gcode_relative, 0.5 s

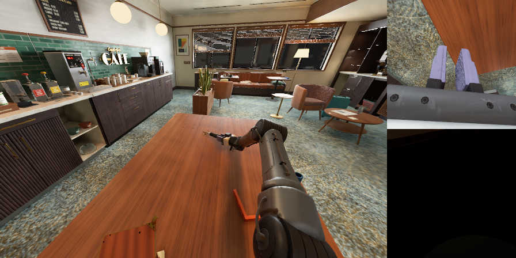R 216 -942 46, 77 -59 -22, 61 79 -1, 34. L 659 301 172, 0 0 -100, -87 50 0, 17. Base. Head -74 29. Camera 185 -87 573, 24 -84 -48, -96 -27 0

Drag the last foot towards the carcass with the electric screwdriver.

T1 G91 G1 X15.7 Y33.4 Z-0.2 A0.0 B-0.1 C9.9 S0.5
